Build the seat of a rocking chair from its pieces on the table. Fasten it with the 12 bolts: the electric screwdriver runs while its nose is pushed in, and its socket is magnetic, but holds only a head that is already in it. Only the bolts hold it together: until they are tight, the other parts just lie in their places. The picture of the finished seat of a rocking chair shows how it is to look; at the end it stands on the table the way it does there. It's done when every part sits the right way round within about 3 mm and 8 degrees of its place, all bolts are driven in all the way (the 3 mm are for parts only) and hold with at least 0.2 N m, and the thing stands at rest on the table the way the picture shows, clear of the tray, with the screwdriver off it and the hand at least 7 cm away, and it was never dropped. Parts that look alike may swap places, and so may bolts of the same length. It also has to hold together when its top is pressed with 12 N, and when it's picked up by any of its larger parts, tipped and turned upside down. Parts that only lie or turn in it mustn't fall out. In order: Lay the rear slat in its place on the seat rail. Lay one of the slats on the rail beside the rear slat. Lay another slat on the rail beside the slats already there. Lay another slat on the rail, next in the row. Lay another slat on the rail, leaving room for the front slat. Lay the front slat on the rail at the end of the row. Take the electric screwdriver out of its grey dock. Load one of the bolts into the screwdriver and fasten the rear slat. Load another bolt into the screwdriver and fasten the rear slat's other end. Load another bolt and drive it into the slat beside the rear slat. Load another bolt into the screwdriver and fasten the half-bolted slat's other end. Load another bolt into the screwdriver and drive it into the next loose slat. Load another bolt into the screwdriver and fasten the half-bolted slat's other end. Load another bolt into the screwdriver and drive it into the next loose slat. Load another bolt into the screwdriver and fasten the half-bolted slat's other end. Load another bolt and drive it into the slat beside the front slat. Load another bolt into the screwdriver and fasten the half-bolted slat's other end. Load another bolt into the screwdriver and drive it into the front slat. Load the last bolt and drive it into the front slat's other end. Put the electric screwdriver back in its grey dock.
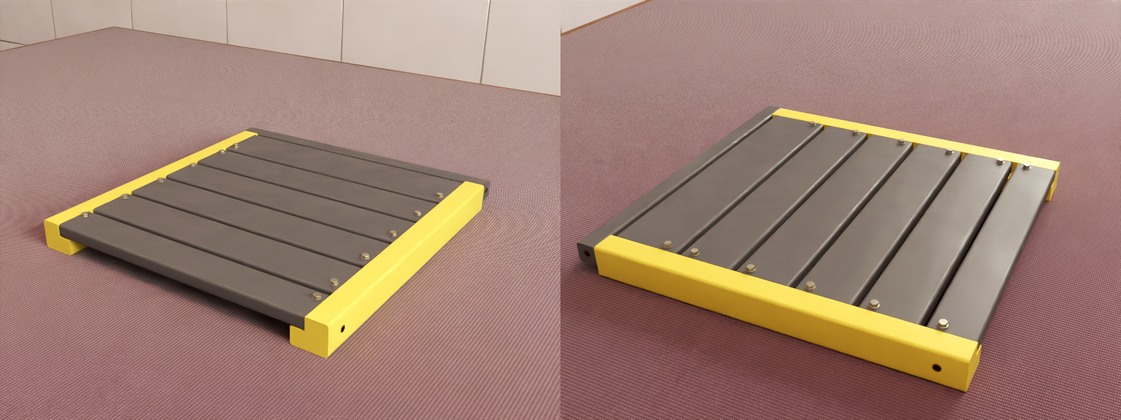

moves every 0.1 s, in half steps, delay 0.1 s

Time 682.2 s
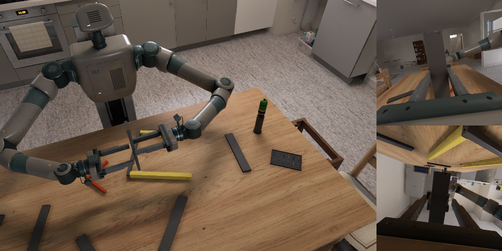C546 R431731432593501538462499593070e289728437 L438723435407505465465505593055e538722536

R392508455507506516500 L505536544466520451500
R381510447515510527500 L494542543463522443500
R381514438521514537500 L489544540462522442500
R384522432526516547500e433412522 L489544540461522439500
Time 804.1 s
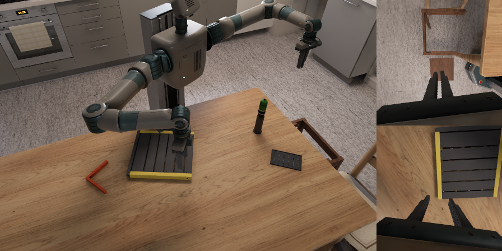C546 R488748435500600500523500597068e405691446 L666747618500600500413500451010e619685689

R558482544500462500500
R581476565500450500500
R593470578500442500500
R597464583500438500500e608472474
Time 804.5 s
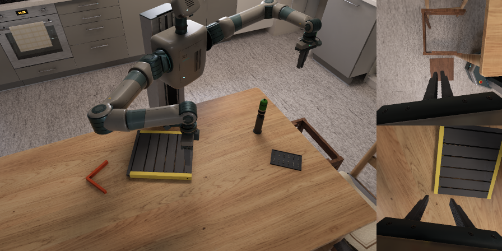C546 R499745442500600500500500600068e417688442 L666747618500600500413500451010e619685689

R595458584500436500500
R592458583500434500500
R593460578502434499500
R597460573502436499500
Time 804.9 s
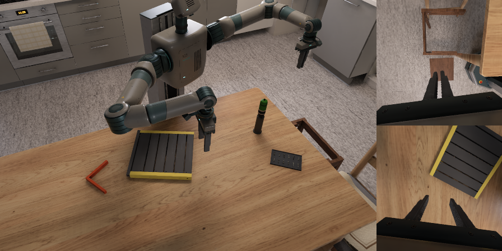C546 R516738457499600499462500593068e436683439 L666748618499600500413500451010e619685689

R598460574502436499500e622470503
R597462580502436499500
R598462581500436500500
R601462582500436500500
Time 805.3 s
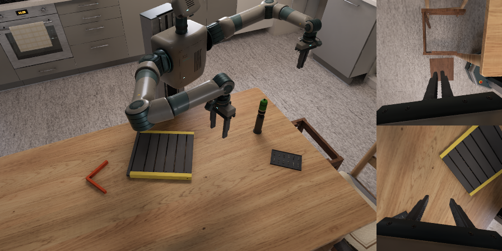C546 R533731470499600500430499571068e458678440 L666748618500600500413500451010e619685689

R599462579502436499500
R593462578502436499500e618476534
R592462576500434497500
R597460577500434497500e611452552
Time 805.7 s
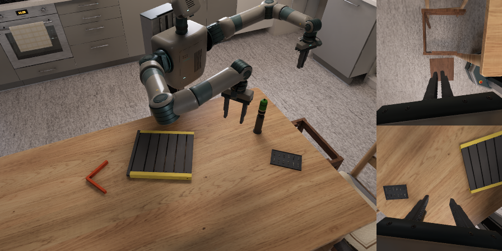C546 R550725483499600500408499539068e479674446 L666748618500600500413500451010e619685689

R599460576500436497500
R598458574499436498500e607456563
R596460578499436498500
R597458580499436498500e605466577
